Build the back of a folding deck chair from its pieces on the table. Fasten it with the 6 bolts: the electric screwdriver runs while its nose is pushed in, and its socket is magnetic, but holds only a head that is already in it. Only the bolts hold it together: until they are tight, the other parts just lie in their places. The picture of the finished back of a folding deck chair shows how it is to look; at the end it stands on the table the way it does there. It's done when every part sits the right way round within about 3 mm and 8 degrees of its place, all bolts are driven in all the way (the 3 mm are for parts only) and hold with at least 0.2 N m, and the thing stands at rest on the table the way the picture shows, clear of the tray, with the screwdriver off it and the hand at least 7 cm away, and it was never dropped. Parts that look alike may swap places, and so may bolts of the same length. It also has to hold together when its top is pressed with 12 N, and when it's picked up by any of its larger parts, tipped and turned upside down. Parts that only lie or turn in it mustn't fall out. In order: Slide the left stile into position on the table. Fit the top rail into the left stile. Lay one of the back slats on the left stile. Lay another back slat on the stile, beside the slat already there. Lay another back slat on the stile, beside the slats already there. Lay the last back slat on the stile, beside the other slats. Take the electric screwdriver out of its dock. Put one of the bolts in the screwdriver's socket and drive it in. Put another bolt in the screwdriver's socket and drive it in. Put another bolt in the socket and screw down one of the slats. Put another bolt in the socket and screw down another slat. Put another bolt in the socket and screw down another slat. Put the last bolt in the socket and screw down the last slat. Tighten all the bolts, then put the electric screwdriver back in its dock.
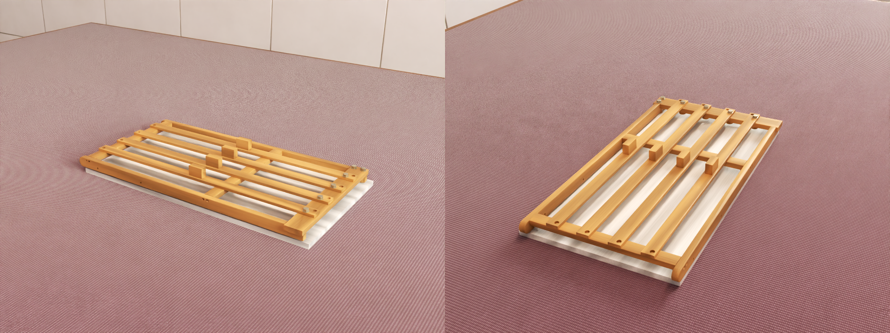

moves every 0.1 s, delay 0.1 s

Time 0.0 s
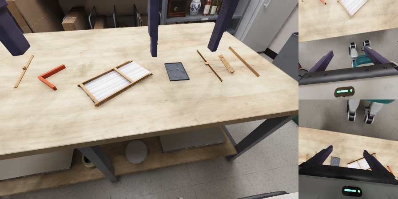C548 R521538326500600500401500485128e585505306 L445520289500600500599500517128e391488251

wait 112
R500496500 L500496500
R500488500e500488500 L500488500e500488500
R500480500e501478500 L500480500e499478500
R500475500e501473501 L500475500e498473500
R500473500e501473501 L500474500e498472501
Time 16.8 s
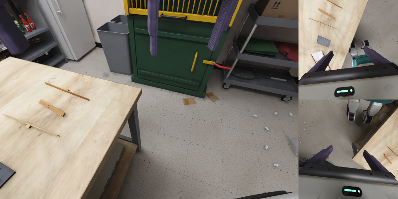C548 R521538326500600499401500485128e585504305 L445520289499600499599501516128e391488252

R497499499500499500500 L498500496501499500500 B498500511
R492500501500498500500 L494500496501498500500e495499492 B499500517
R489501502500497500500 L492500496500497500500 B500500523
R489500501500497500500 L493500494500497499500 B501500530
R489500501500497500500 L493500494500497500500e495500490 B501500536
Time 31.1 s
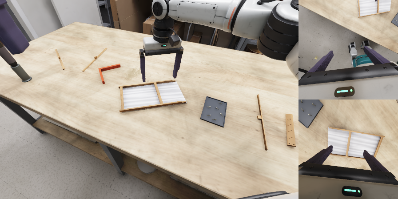C548 R513594370500600500401500483128e565522315 L445520289500600500599500517128e391487251

R500500500
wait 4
R500500500499500500487
R500502500
R500506500500500499460
R500514500500500499460
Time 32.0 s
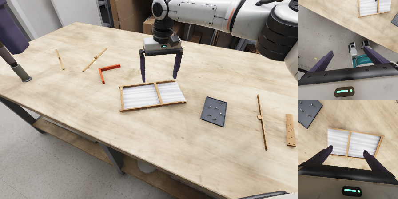C548 R513595370500600500401500483109e564523315 L445520289500600500599500517128e391487251

R499522500500500500460
R500524500500500500462
R500523500500500500460
R499518500500500500460
R500512500500500500475
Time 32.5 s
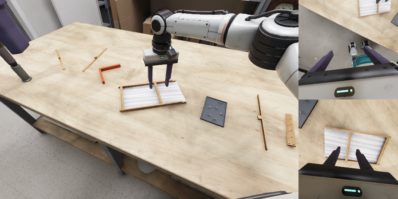C548 R513607370500600499401500483047e564529316 L445520289500600500599500517128e391487251

R501506501
hold
hold
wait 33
R500503500500500500497
R500509500
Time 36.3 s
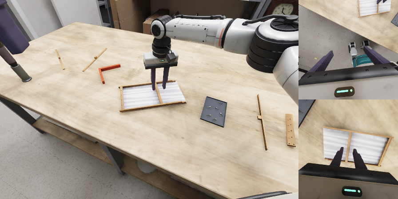C548 R513609370500600499401500483040e564530316 L445520289500600500599500517128e391487251

R499514501500499500490
R499517501
R500517501
R500514501
R500510500
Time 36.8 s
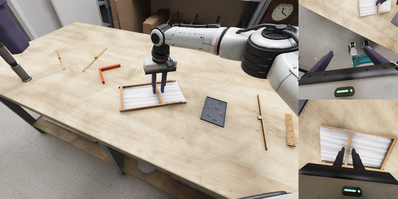C548 R513616370500600499402500482030e562535317 L445520289500600500599500517128e391487251

R500506500
R500503500501500500503
R500501500
hold
R500499501500500500497
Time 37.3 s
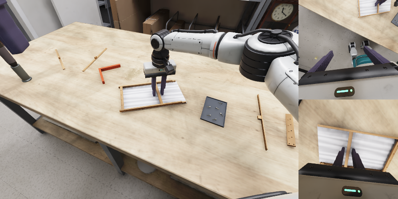C548 R513619370501600500402501482031e563536317 L445520289500600500599500517128e391487251

R500500500500500500467
hold
R500500500
hold
hold
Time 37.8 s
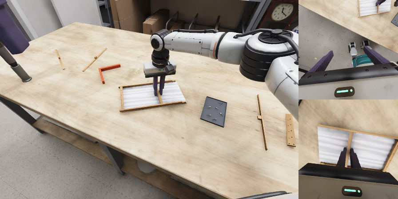C548 R513619370501600500402501482012e563536317 L445520289500600500599500517128e391487251

hold
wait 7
R498499498500502500500
R493499493500508500500
R486498488500514500500e496494500
R481498484500520500500
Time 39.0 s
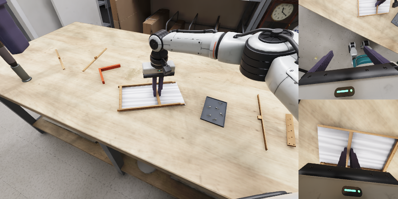C548 R510619368501600500400501493012e562535316 L445520289500600500599500517128e391487251

R477499481499523500500
R476500479499523501500
R475499479500524501500
R475499480500524500500e487494499
R475499482500522500500
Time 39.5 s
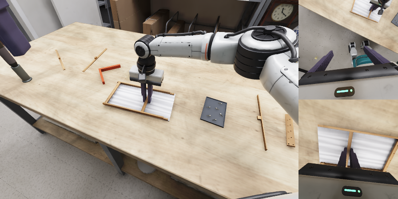C548 R496619357501600500407501538012e556534316 L445521289500600500599500517128e391487251

R480500486500518501500
R486501490500513501500
hold
R498500498500501500516
R500500500
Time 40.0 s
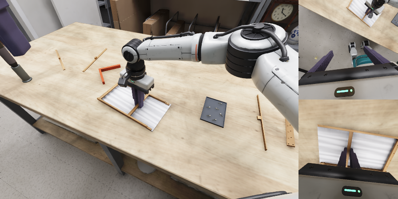C548 R490620352500600500417500555012e553533316 L445521289500600500599500517128e391487251

hold
hold
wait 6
R500499500
R500495500
R500490500
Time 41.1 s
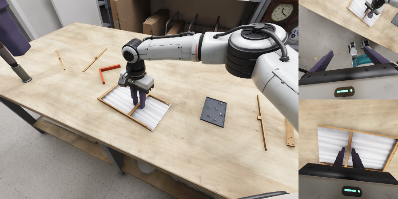C548 R490619352500600500417500555028e553533316 L445521289500600500599500517128e391487251

R500484500
R500482500
R500485500
R500490500
hold
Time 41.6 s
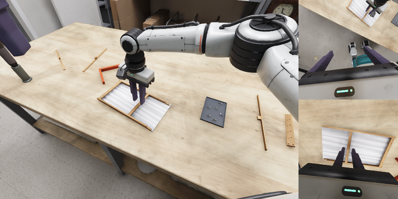C548 R490611352500600500417500555028e554529316 L445521289500600500599500517128e391487251

hold
hold
hold
R500500500
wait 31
R503496499
R511488498e512488500
R521483496
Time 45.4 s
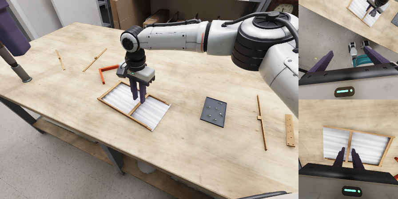C548 R492609352500600500417500555028e556527316 L445521289500600500599500517128e391488251

R534488494
R543495492499500500505
R547499491e546493493
R547499491500500500503
R547500491
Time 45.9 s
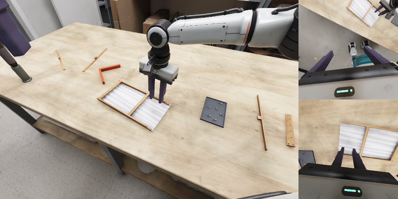C548 R514604348499600500417499555033e580521313 L445520289500600500599500517128e391487251

R547500491
R547500491
R547500490e539498481
R547501489
R547500489
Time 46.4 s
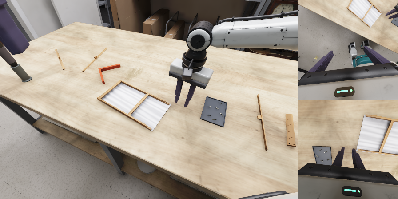C548 R538604343499600500417499555031e598521306 L445520289500600500599500517128e391487251

R547500490499500500505
R546500490499500500503
R546501491e529503473
R546501491499500499504
R546500491
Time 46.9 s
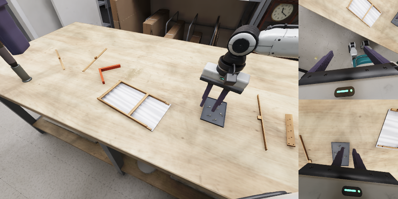C548 R566605337499600500416499555034e621525287 L445520289500600500599500517128e391487251

R546500491
R546500491
R546500490
R547499490
R546499491500500499503
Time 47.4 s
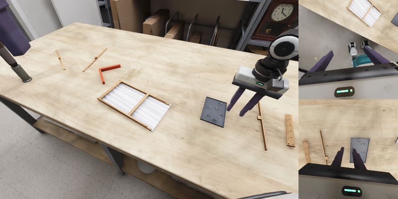C548 R591605331499600499416500555035e633531269 L445521289500600500599500517128e391487251

R546500491
R547500491
R547500491
R547500491
R546500491
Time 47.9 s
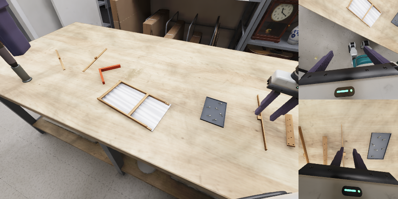C548 R617605326499600499416500555038e638537254 L445520289500600500599500517128e391487251

R546500491500500500503e503510482
R547500491
R544502491500500499500
R536508493
R526514495
